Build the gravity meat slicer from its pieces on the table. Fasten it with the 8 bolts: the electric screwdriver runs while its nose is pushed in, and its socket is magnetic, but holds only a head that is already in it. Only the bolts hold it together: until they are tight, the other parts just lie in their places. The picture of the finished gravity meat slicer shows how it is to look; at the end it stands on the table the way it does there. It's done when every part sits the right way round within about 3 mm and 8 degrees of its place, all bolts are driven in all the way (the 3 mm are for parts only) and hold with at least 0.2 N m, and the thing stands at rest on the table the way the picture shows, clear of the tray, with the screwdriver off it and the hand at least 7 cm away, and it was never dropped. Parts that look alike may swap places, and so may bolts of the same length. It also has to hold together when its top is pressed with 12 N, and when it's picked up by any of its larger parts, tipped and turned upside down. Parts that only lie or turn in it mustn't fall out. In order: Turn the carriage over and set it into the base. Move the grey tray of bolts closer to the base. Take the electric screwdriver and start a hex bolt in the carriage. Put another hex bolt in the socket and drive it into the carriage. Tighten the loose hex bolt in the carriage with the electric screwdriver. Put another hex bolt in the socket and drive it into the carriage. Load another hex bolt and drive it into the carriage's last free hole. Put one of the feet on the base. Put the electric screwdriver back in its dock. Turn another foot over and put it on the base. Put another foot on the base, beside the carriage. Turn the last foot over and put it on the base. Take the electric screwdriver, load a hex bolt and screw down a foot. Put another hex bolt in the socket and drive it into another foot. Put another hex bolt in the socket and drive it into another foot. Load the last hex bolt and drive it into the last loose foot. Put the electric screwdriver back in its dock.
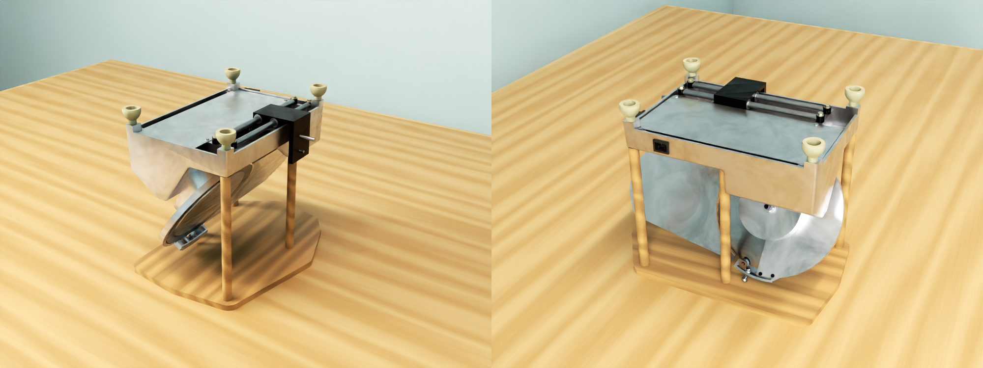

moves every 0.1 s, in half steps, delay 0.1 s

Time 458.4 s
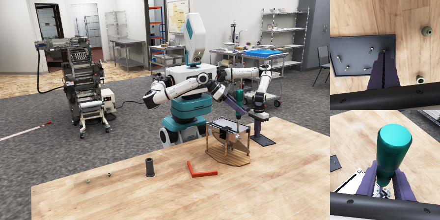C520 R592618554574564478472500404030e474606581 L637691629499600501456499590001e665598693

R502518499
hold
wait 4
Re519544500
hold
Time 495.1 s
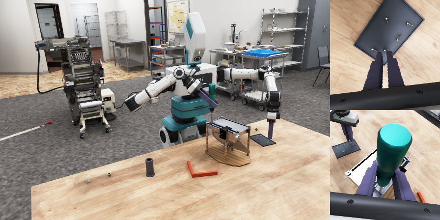C520 R562617582574564477471500404030e448612589 L650684609500600501541499591010e661599682

L496516505
L493522504
R500510500 L493522504
L496520500
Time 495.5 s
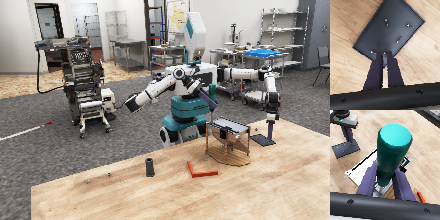C520 R562617582574564477471500404030e448613590 L650687610501600501540499591010e661600681

L500516500
R502510499 L500512500
L500506500
R501510502
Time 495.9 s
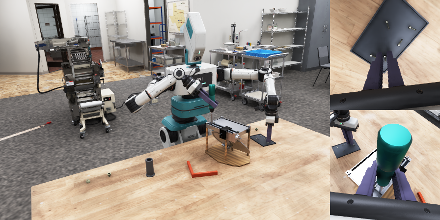C520 R562617582574564477471500404030e448613590 L649690610500600501541499591010e661601681

L500502500500500500490
R500510500
hold
R502512499
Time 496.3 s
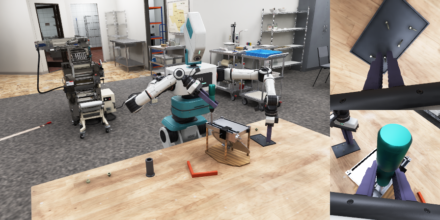C520 R562618582574564477471500404030e447613590 L649691610501600501541499591010e661601681

hold
hold
hold
hold
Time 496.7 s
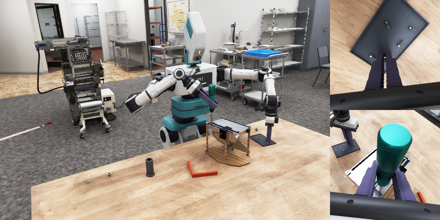C520 R562618582574564477471500404030e448613590 L649691610501600501541499591006e661601681

R500512500
hold
hold
hold
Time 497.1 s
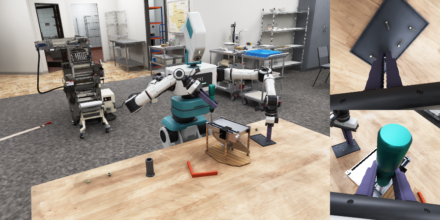C520 R562618582574564477471500404030e447613590 L649691610501600501541499591006e661601681

hold
R500512500
R500514500
hold
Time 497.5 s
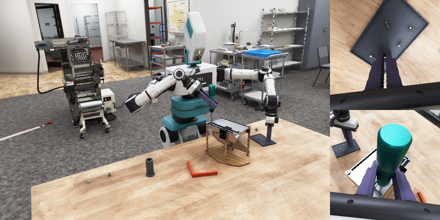C520 R562618582574564477471500404030e447613590 L649691610501600501541499591006e661601681

hold
hold
hold
hold
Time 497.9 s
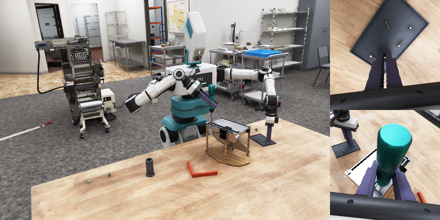C520 R562618582574563477471500404030e447613590 L649691610501600501541499591006e661601681

L500496500
R502512499 L499490498
L494488501
L485490507
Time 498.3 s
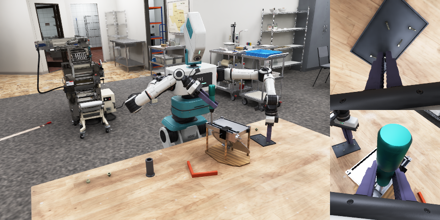C520 R562618582574564477471500404030e447613590 L649690610501600501541499591006e661601681

L485498509
L489506505
L492512502
L496512500501500502515
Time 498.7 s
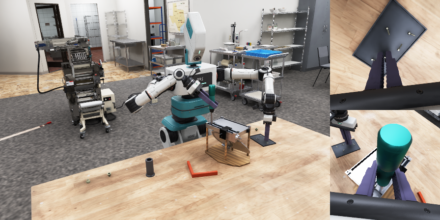C520 R562618582574564477471500404030e447613590 L646689612501600501540499591006e661600682

L500508500500500500505
hold
hold
hold
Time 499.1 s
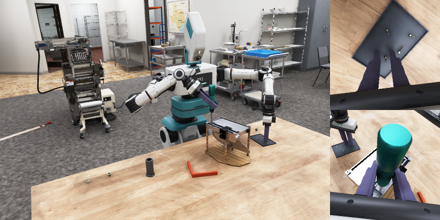C520 R562618582574564477471500404030e447613590 L646690612501600501540499591019e661601682

hold
L499502498
hold
hold
hold
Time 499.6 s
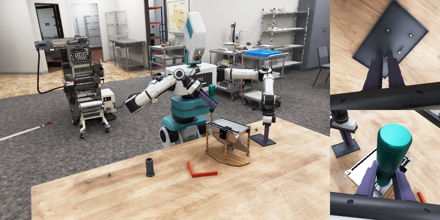C520 R562618582574564477471500404030e447613590 L645691612501600501540499591011e661601682

hold
hold
hold
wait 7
L503500498
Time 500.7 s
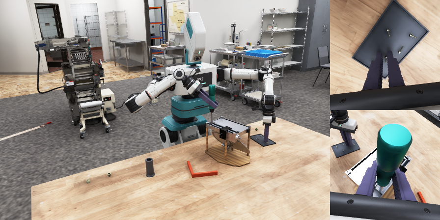C520 R562618582574564477471500404030e447613590 L645691612501600501540499591011e661601682

L509500495500500500503
L512500493
L516502492
L515504493
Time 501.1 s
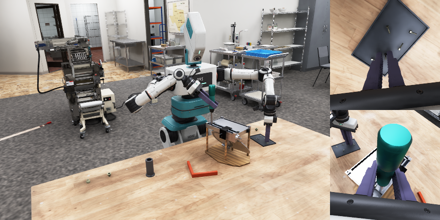C520 R562618582574564477471500404030e447613590 L647690611501600501540499591011e661601682

L507506496500500500503
L501504497500500500495
hold
L502502499500500500486
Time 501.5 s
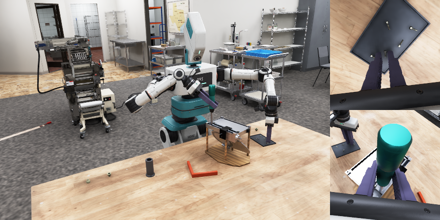C520 R562618582574564477471500404030e447613590 L649691610501600501541499591014e661602681

hold
hold
L500502500
hold
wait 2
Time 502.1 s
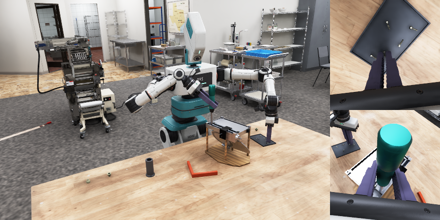C520 R562618582574564477471500404030e447613590 L649691610501600501541499591006e661602681

hold
hold
L500502500500500500514
L500502500500500500505
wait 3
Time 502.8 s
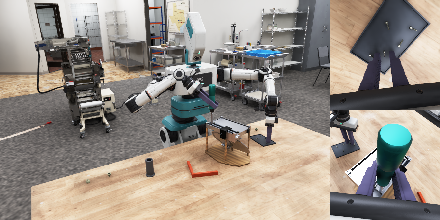C520 R562618582574564477471500404030e447613590 L649691610501600501541499591020e661602681

hold
L501498497
L501492497
L501486497
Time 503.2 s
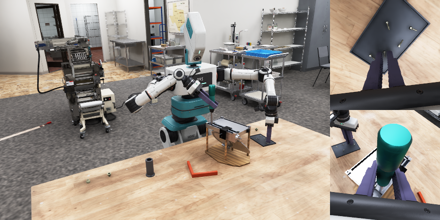C520 R562618582574564477471500404030e447613590 L649691610501600501541499591011e661602681

L502478499
L502476499
L500480500
R500514500 L500488500
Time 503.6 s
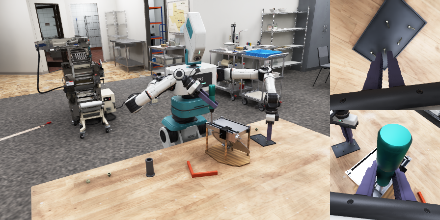C520 R562618582574564477471500404030e447613590 L649687610501600501541499591011e661600682

hold
hold
hold
hold
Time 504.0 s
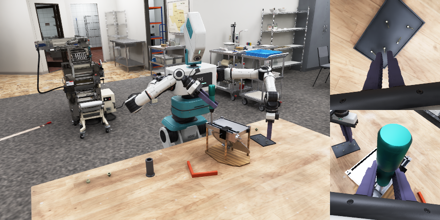C520 R562618582574564477471500404030e447613590 L649685610501600501541499591011e661599682

R502512499
hold
hold
hold
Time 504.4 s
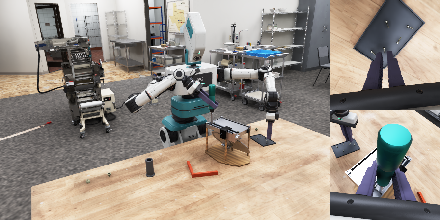C520 R562618582574564477471500404030e447613590 L649685610501600501541499591011e661599682

hold
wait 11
L502502499500500500503
L502508499500502500500
L503514498501504502500
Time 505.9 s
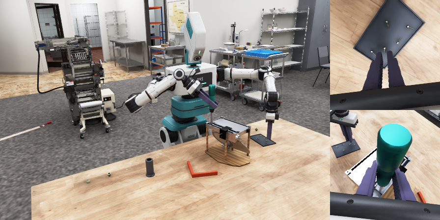C520 R562618582574564477471500404030e447613590 L649685610501600501541499591011e661599682

L502520496501504502495
L501520497500504500500
L500518500
L500516500
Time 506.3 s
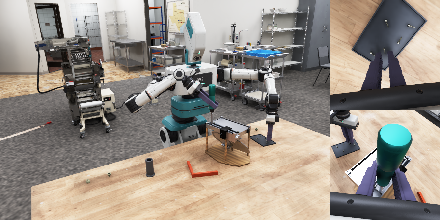C520 R562618582574564477471500404030e447613590 L649689610500600501543499590008e661601681

L502512499
L502508499
hold
hold
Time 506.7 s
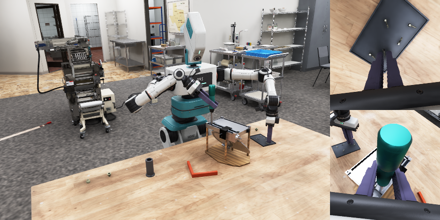C520 R562618582574564477471500404030e447613590 L650691610500600501544499590008e661602681

L499502498500500500492
hold
hold
hold
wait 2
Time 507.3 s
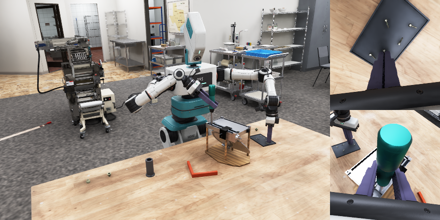C520 R562618582574564477471500404030e447613590 L649691610500600501544499590001e661602681

hold
hold
hold
hold
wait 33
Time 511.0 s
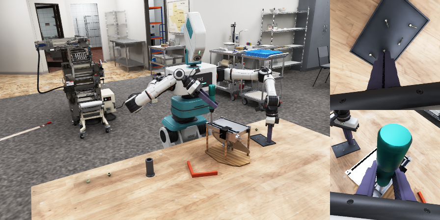C520 R562618582574564477471500404030e447613590 L649691610500600501544499590001e661602681

hold
hold
hold
hold
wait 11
